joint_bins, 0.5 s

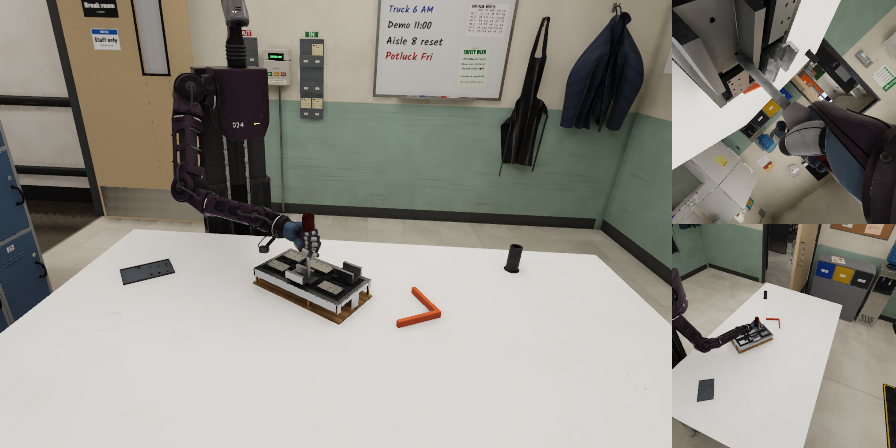R joints 27 14 -46 77 -2 -8 -65, 611 24 175, 100 -3 -7, 2 98 -18, 0, tips 30 55 86, 16 29 61, 5 27 61, -7 23 58, -18 23 57. Torso joints 772. Base. Camera 1461 -366 671, -81 43 -41, 46 89 2

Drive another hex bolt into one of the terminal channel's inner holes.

128 128 128 128 128 128 128 0 128 128 128 128 128 128 128 128 128 128 128 128 128 128 128 128 128 128 128
